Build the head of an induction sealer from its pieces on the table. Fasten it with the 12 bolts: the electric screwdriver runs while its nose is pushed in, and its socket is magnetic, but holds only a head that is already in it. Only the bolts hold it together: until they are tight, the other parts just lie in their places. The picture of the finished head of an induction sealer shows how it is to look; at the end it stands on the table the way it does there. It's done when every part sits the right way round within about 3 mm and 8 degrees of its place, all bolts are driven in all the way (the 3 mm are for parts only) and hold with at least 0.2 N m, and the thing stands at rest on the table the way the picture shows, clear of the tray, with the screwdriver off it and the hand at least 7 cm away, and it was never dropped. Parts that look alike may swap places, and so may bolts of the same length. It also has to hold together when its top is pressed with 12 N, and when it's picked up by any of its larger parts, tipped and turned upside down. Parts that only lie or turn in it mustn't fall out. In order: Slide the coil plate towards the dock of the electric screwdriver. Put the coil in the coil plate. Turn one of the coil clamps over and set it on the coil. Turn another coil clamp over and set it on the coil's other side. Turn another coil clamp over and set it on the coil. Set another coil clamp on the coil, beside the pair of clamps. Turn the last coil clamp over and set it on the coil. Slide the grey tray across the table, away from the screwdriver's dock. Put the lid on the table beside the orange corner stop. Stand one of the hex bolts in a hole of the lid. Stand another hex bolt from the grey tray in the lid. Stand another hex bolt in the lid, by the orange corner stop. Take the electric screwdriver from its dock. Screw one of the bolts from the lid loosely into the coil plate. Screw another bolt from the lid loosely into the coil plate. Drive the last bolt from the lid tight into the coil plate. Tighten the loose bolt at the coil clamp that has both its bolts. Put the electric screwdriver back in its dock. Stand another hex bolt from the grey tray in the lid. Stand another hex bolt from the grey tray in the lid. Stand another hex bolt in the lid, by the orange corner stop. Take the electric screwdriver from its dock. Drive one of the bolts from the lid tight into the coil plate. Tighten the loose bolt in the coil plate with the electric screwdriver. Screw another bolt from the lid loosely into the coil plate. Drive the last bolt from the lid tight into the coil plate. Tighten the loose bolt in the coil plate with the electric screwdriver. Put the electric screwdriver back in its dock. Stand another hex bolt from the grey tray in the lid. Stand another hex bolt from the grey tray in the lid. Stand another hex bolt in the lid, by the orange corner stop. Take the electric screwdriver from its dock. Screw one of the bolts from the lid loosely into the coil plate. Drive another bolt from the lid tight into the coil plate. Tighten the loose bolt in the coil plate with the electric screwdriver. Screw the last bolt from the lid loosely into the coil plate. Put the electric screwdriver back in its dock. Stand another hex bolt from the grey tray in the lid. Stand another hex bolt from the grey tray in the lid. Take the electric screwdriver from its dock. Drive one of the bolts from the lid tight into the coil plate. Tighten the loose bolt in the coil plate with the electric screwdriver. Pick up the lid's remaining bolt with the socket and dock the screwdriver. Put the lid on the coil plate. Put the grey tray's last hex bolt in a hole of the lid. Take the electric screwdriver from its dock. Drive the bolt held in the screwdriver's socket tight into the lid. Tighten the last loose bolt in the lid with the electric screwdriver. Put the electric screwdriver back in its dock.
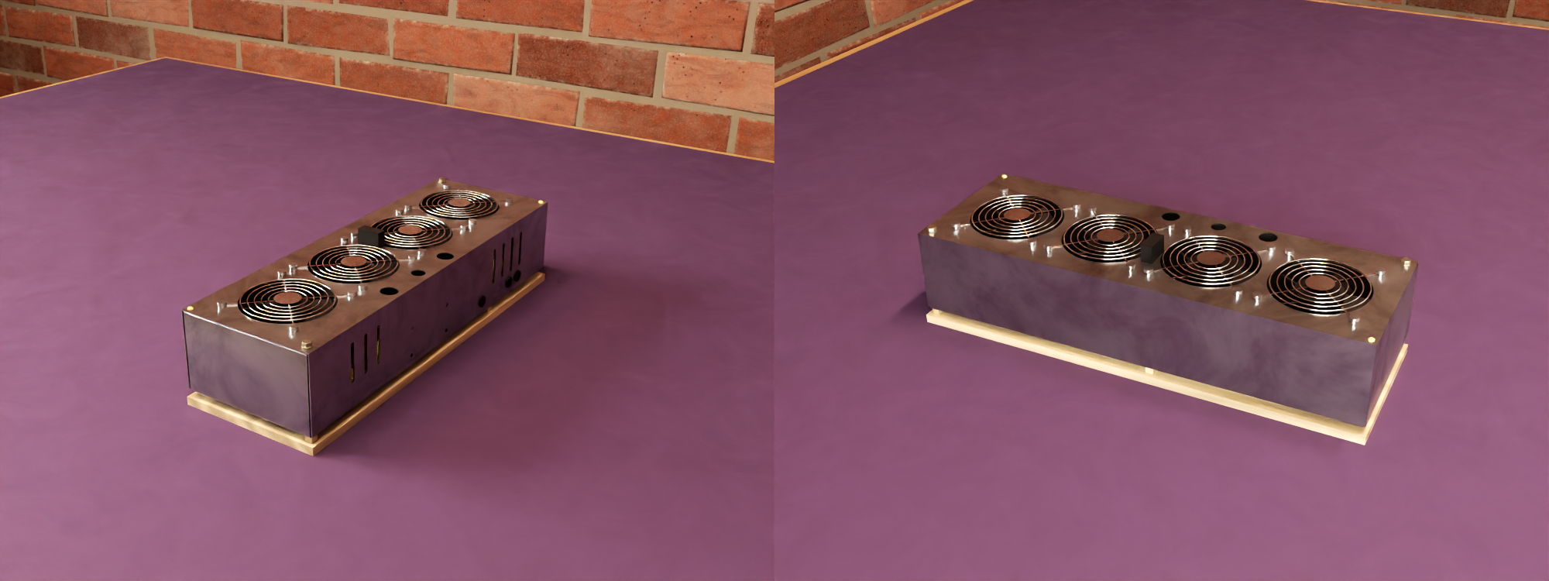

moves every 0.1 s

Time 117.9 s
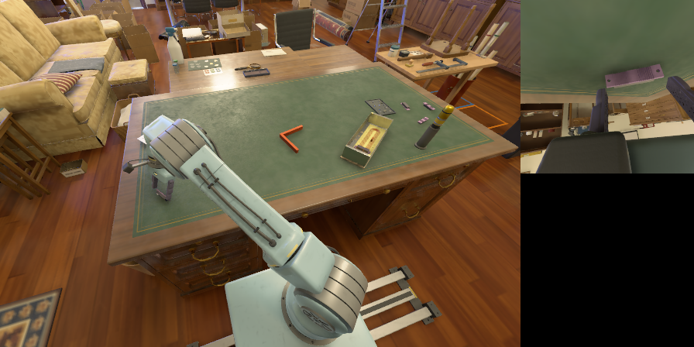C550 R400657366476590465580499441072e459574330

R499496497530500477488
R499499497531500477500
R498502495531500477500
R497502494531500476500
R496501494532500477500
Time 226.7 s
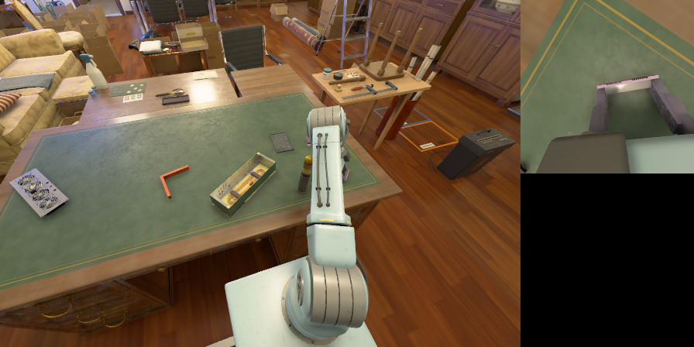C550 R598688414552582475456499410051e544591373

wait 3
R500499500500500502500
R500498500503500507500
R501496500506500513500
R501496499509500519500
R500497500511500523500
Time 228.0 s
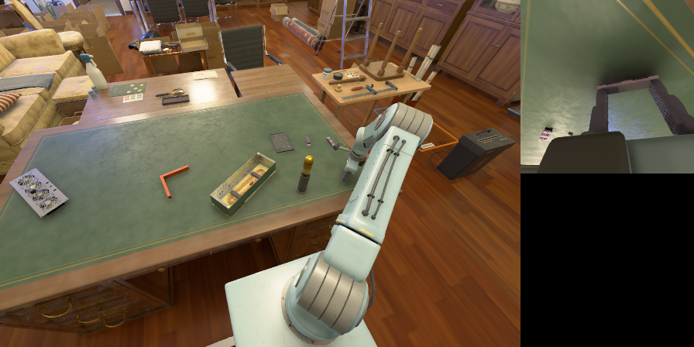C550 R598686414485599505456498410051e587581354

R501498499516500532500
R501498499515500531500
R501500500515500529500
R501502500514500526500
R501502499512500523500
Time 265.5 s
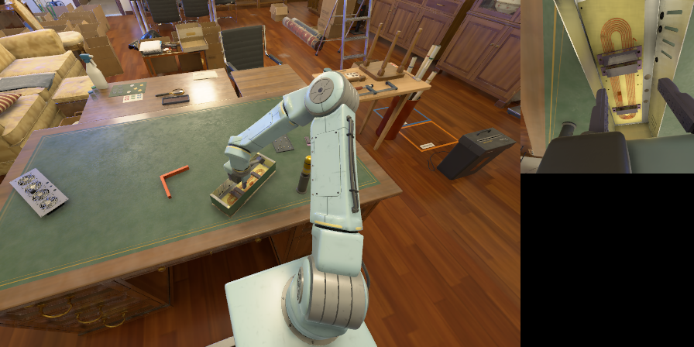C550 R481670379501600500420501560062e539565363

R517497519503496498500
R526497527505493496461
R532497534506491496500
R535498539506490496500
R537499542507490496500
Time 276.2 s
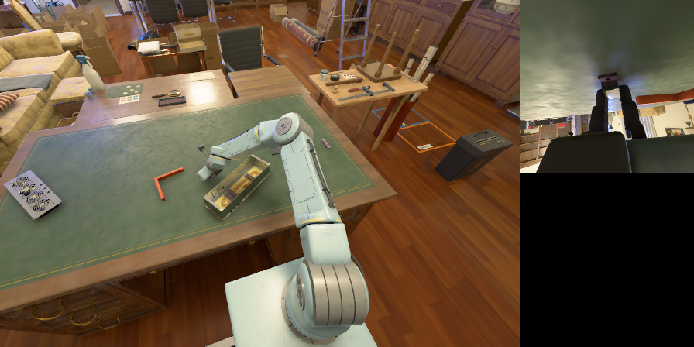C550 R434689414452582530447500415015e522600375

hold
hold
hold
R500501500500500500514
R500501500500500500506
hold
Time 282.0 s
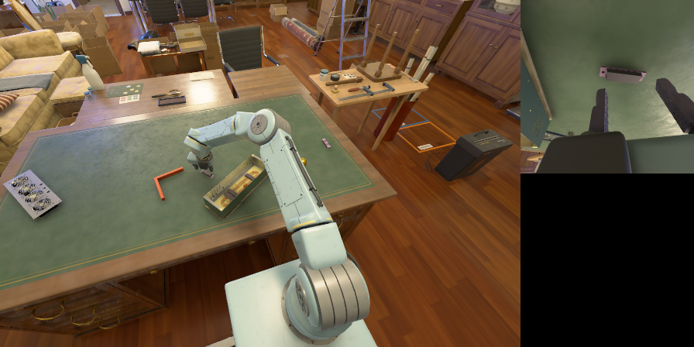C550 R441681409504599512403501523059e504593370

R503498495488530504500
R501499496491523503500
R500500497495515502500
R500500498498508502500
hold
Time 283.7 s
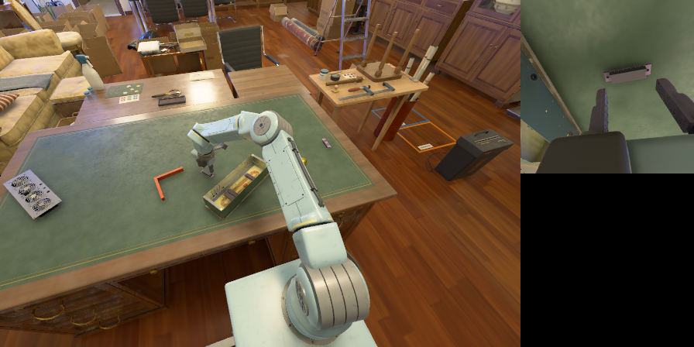C550 R441681408500600500415501553059e506596371

R499513500
R499517501
R500515501
R499511500
R499506500500500500494
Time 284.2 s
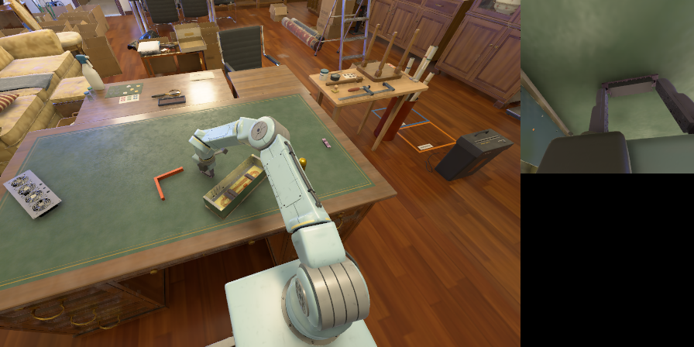C550 R441688408500600499415501553059e504601372

R498502500
R498500501
hold
hold
R500500500500500500460
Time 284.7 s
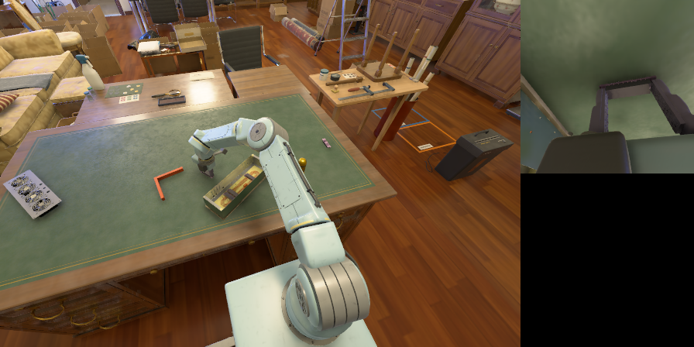C550 R440688408501600499415501553052e503601371

R500500500500500500460
R500500500500500500490
R500500500500500500490
R500500500500500500490
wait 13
R500497500
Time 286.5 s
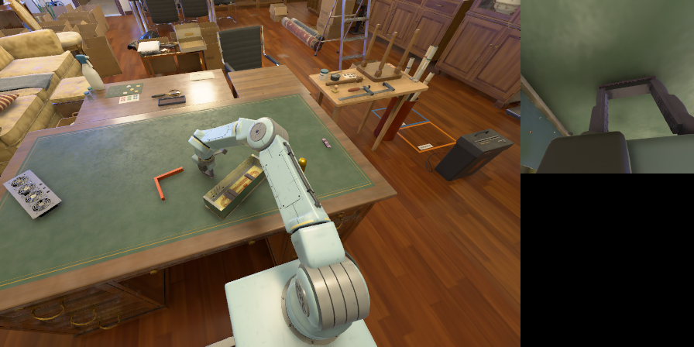C550 R440688408501600499415501553051e503601371

R501492499e505497501
R503483496
R506474494
R510466492499501500500
R516463490
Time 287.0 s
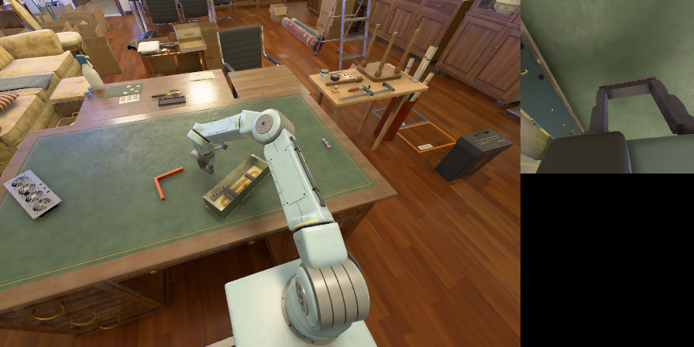C550 R443678406500600499415501553051e508593371

R522464485500502500500
R527469481
R531478477500502500500e534470494
R534488474499503500500
R536497472499503499500
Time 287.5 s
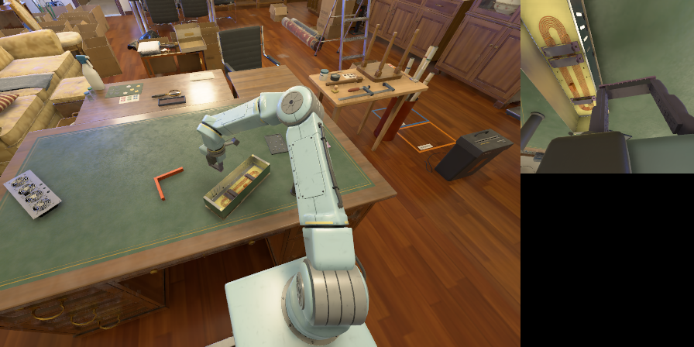C550 R458664395500600499417500556051e525575368

R537504472500503499500
R536509474500503500500e530489494
R532511478499503500500
R522509484
R512505489
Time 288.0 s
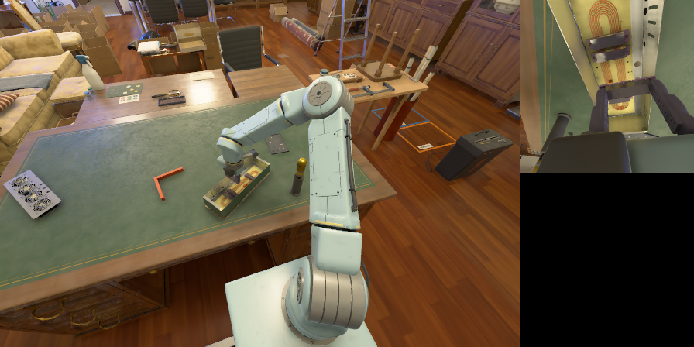C550 R475667382501600499420501560051e538568365

R506502495
hold
hold
R500500500
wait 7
R500503500500501500500
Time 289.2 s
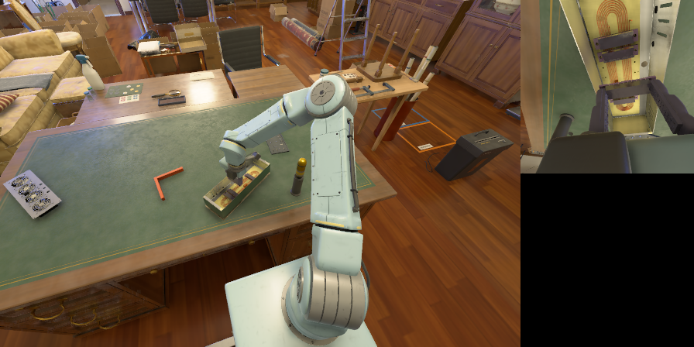C550 R477668381501600499420501560051e539568364

R500508499
R501516499
R501524497500501501500
R501528497
R500525499e497518509
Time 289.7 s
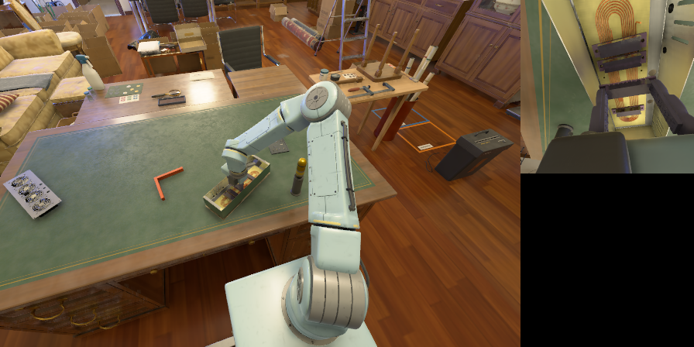C550 R477676380500600499421501561051e538574367

R500519501
R501512501
R501506501
hold
hold
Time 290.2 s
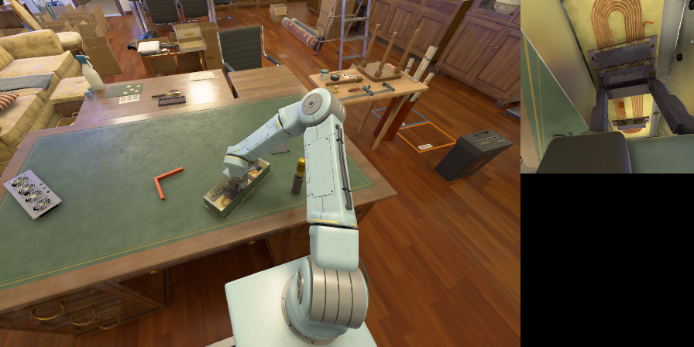C550 R477684381500600499421501561051e537578369

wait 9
R500501500
R500503500
R501503500
R501502500
R500502500
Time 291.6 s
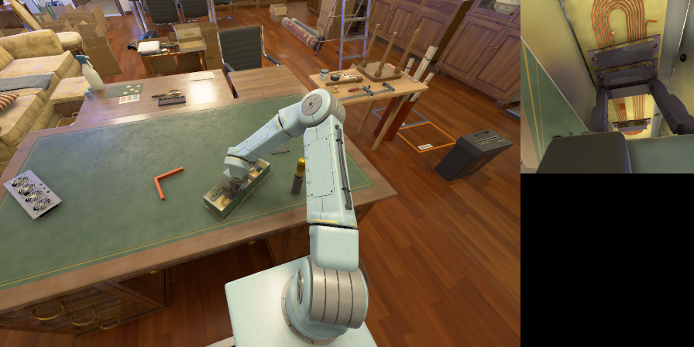C550 R478685381500600499421501562051e537579370

R499503500
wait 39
R500501500
R500501499
hold
hold
hold
hold
hold
hold
hold
hold
hold
hold
hold
hold
hold
hold
hold
hold
hold
hold
hold
hold
hold
hold
hold
hold
hold
hold
hold
hold
hold
hold
hold
hold
hold
hold
R501500500
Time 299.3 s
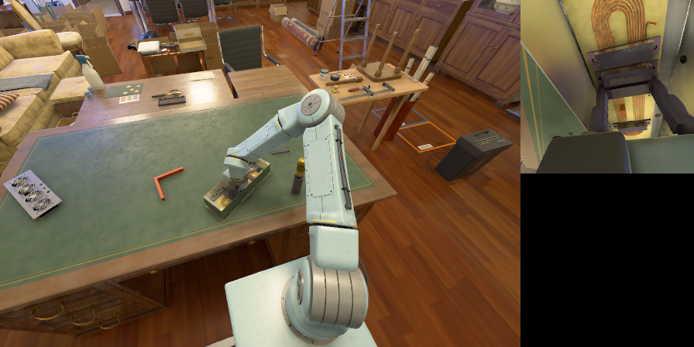C550 R477685380500600499421501562051e537579370

hold
R501500501
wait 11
R500500500500500500514
R500500500500500500510
hold
hold
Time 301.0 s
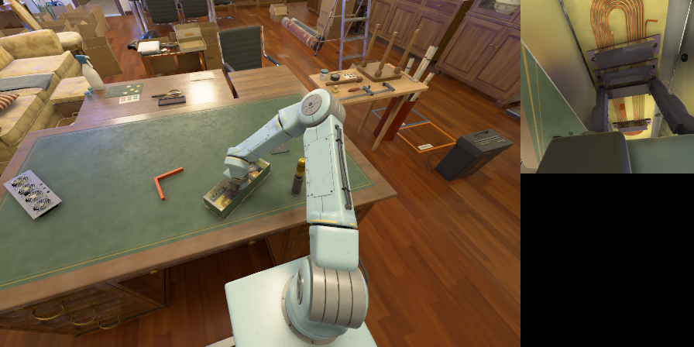C550 R478685381500600499421501562051e537579370

hold
hold
hold
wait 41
R501500499
R501498499
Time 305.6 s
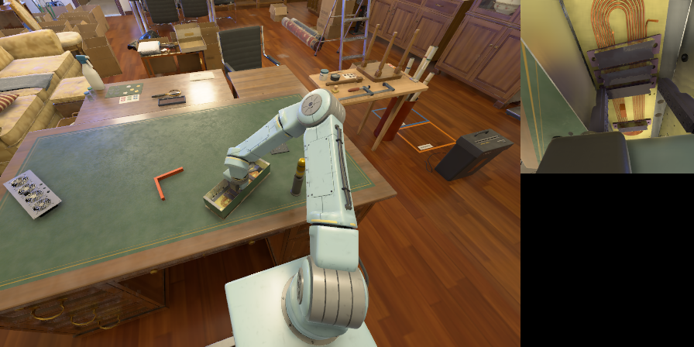C550 R478685381500600499421501561062e537579370

R501494499
R500487498
R500478498
R499472499e506483491
R498473500
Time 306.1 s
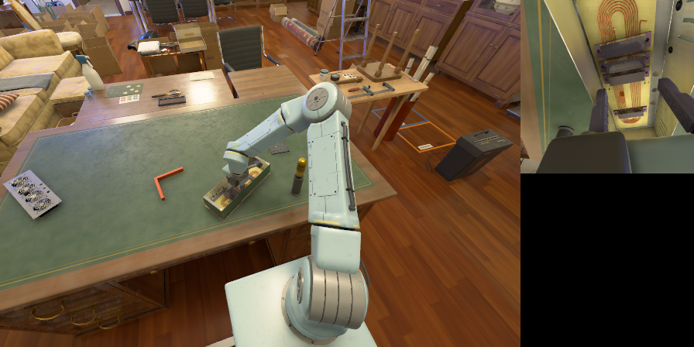C550 R478676380500600499421501561062e539573367

R500478503500502499500
R504485506501507499500
R510490509502514498500
R518490513502523497500
R524490516503530496463e507490493
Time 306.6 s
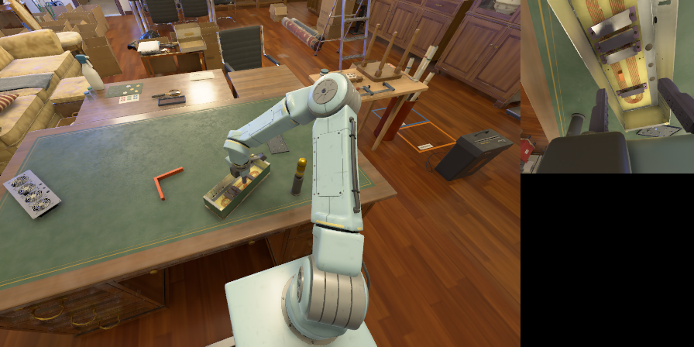C550 R481668383502600501432501573062e541565363

R528493518503534494500
R527495518502535494500
R527497516502535494500e502497498
R527498516501534493500
R526498516500535493500
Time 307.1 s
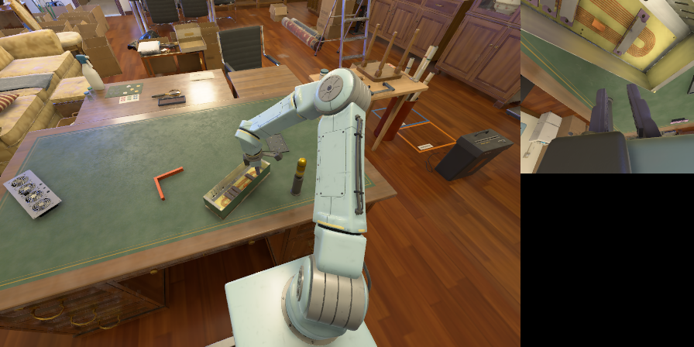C550 R497665393515599499496501600025e543563361

R525498516500535493500
R526499516499534494500e504507504
R526500516497534494500
R526499516496535494500
R525498515496535495500
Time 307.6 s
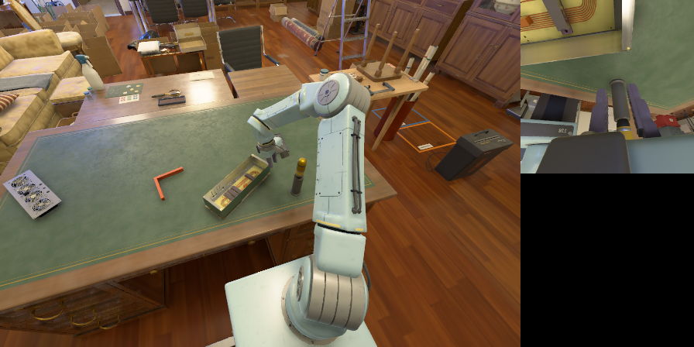C550 R511664402522596483559501581025e544566363

R526499515496535496500e509514507
R526500516495535496500
R525501516494534497500
R523500516494534498500
R524500515494535498500e514521507
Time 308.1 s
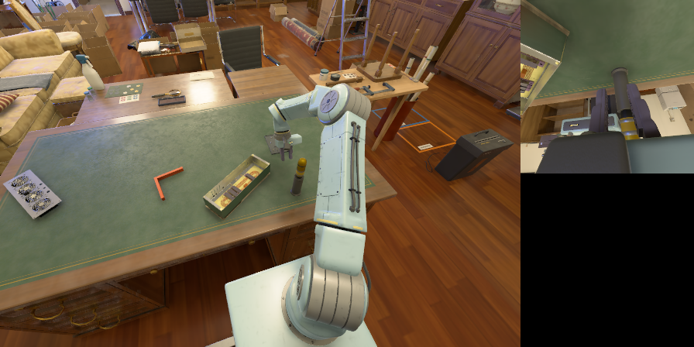C550 R524663411510592462596501527025e549575366

R524500515493535499500
R523499516493535500500
R522498517494535501500
R523500517494535502500
R524502517494535503500
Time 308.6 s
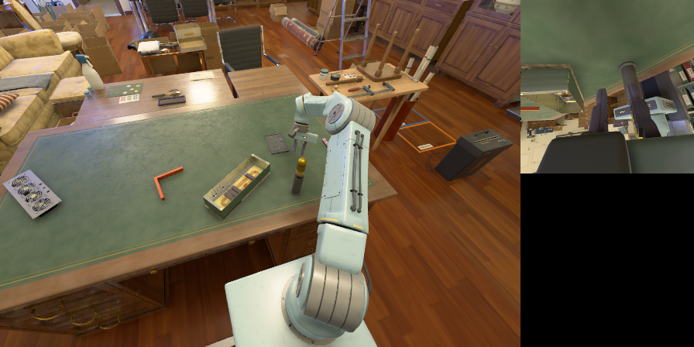C550 R536663420481587454592499460025e558586369

R522502518495534504500e524523500
R522501519496535504500
R522500519496535505500
R523499519496535505500
R524499521497535506500
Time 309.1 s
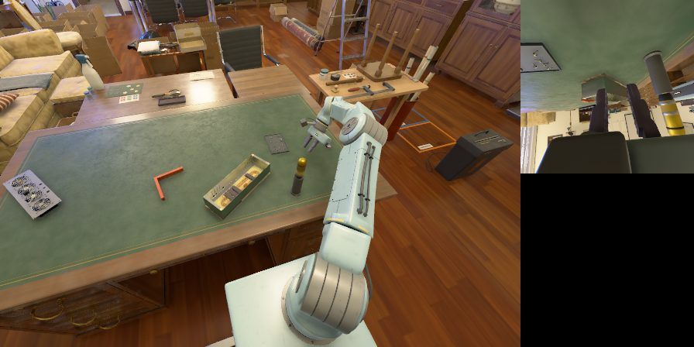C550 R549663430448580471548499412025e571596368

R524500521499534506500
R525500521500535506500
R525499521500536506500e530498484
R525500522501535507500
R525500522502535507500
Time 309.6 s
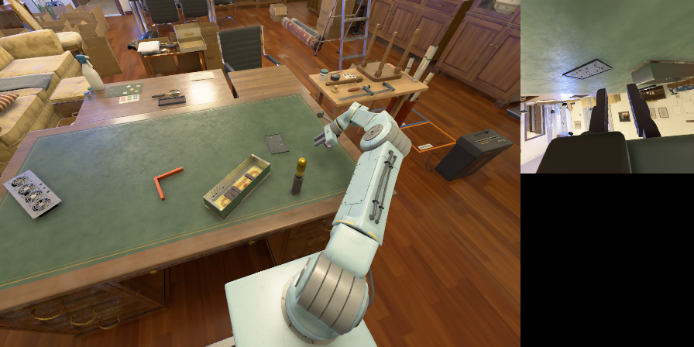C550 R562663442432573510484499401025e585598361

R527501523503535506500
R528501523503535505500
R528502522504535504500
R528504521505535504500
R527513520505532503500
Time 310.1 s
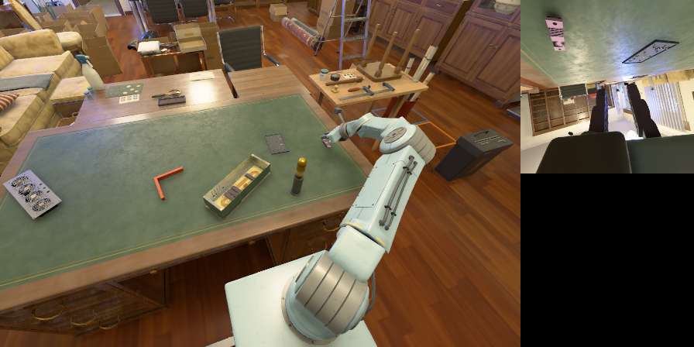C550 R577664455447564556427498432025e594595354

R524524519505529502500
R521534515505526502500
R518536509504521501500
R513530506503515500500
R505517504502509499500
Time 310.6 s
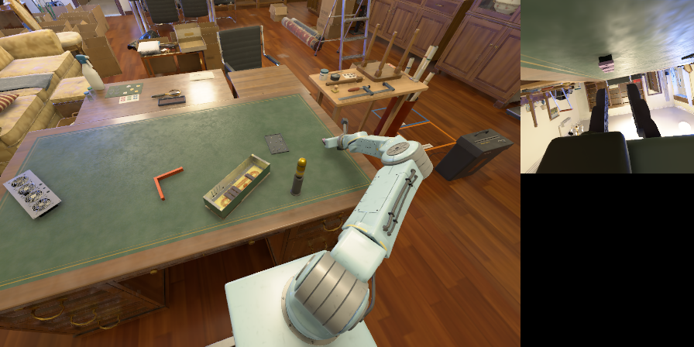C550 R588680462474558577405498469025e599608352

R501507501501504499500
hold
hold
hold
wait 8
R500501501
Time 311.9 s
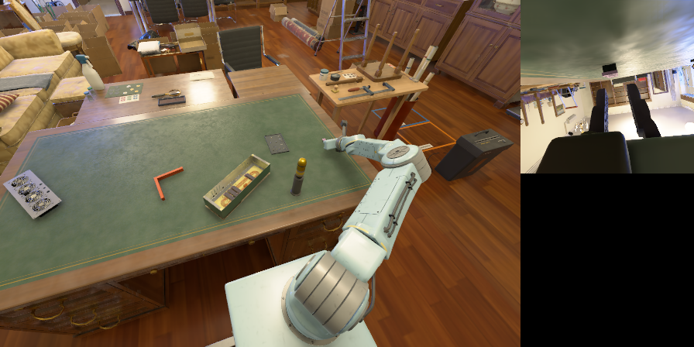C550 R588682462477558578404499473025e600610352

R499504503
R498508506
R499510509500500501500
R499510509
R498508507
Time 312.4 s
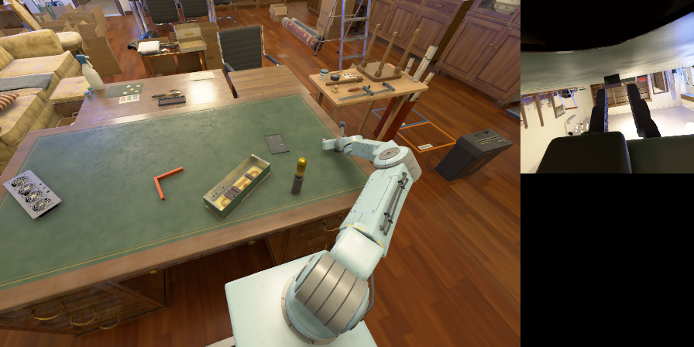C550 R587686466477558578404498473025e596614355

R498506504500500500493
R498502502
R498501500
hold
hold
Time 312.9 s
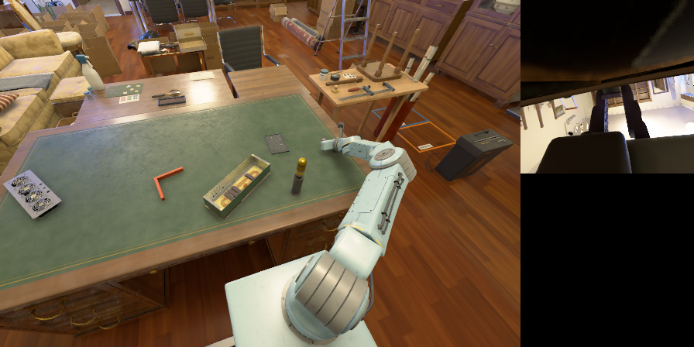C550 R586687467477558578404498473018e595616356

R499500500500500500482
hold
R500500500
hold
hold
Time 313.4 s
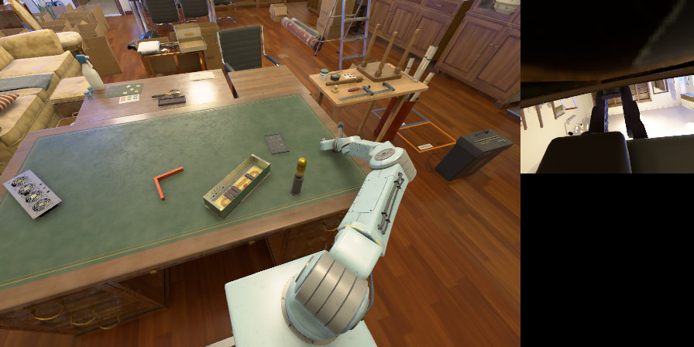C550 R586687467477558578404498473016e595616356

hold
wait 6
R500498500
R500495500
R501491496
R502487488500502500500
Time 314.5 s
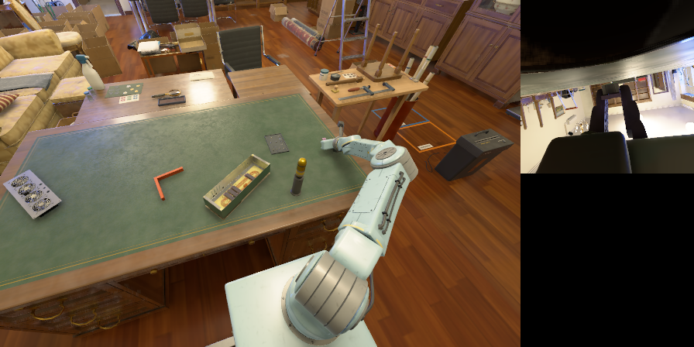C550 R586686466477558578404499473016e596614356

R504487476500504500500
R505493462500506500500
R506497453500507500500
R506498448500507500500e539500454
R505498447500507500500
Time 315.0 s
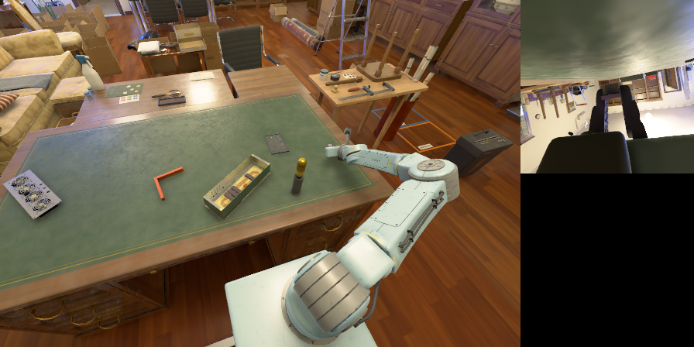C550 R589682445486558580401499484016e614610337

R504500447500508500500
R503502448500508500500
R505502447500508500500
R507503451500508500500
R505508460500506500500
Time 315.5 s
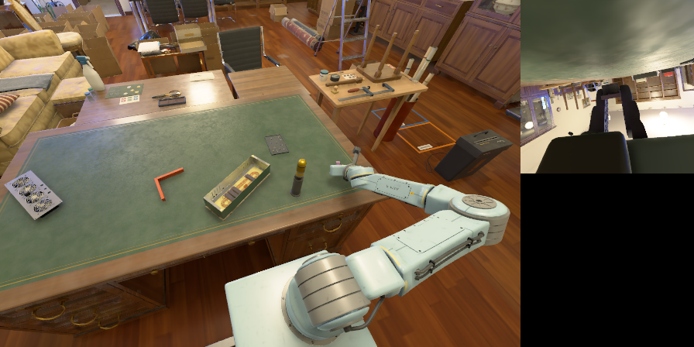C550 R592683419497557582400499497016e628615312

R502512473500504500500
R501514486
R500513495
R500509500
R500505501
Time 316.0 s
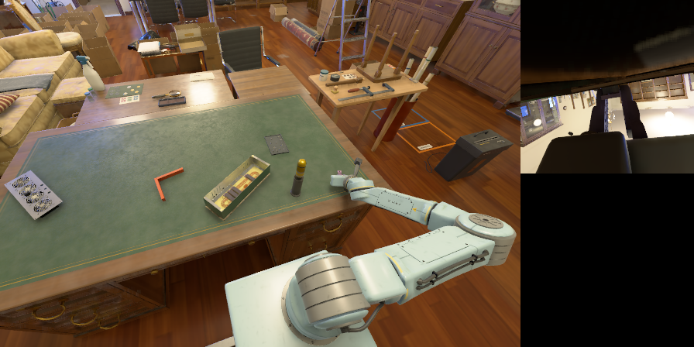C550 R593689409501557582400499502016e631622305

hold
hold
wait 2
R500502501500500500515
R500502501500500500506
R500502500
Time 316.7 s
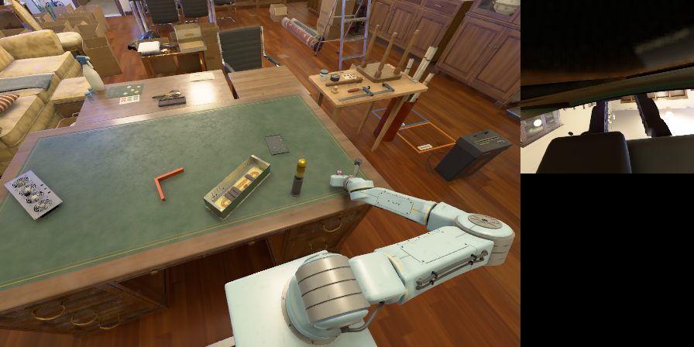C550 R593689409501557582400499502023e631623305

hold
hold
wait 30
R500499501
R500498501
R500495500
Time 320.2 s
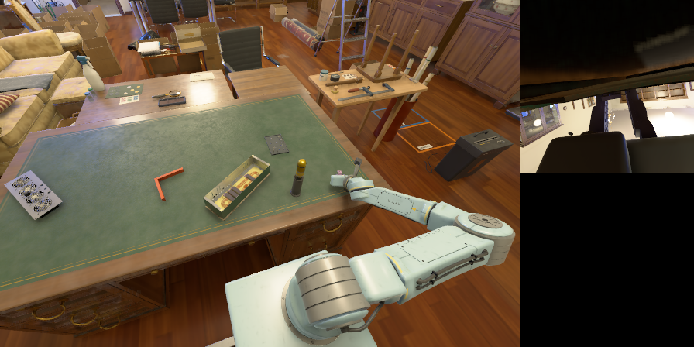C550 R593689409501557582400499502022e631622305

R500492499499500500500
R500490500499499500500
R499490501497497500500
R497493502491491500500
R495497502486486499540
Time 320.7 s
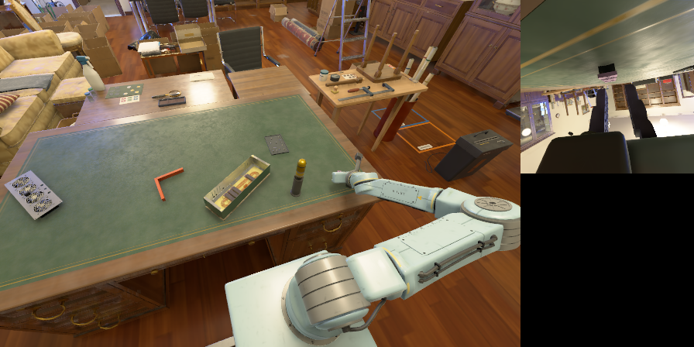C550 R592685409494565576400499493022e629610309

R495500503484484498540
R496501503484483497540
R496501503484483497531
R497499503484483496500
R498498503485483494500
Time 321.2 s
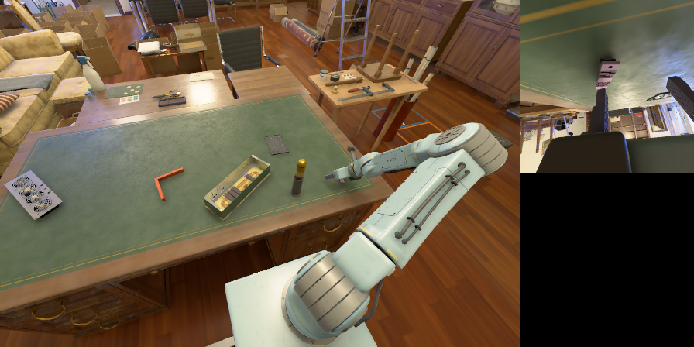C550 R590685411479584550408499462072e607578334

R499497503485483493500e444475543
R499498502483481491500
R498497502481477488500
R497496502480475485500
R499495502481475482500
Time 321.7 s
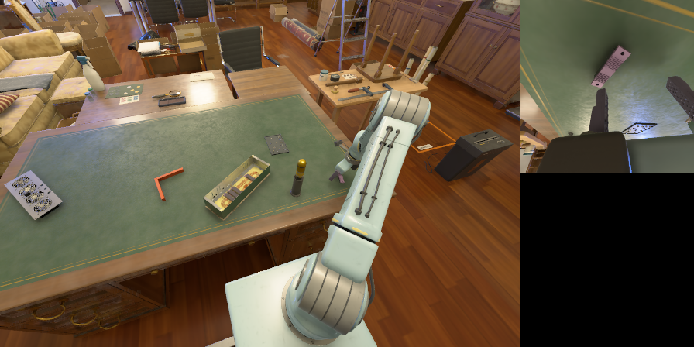C550 R589682412486598512430499428072e576571355

R500496503483475480500
R501498505485474478500e453509523
R501501506487474477500
R502504507489474477500
R502506508492475477500
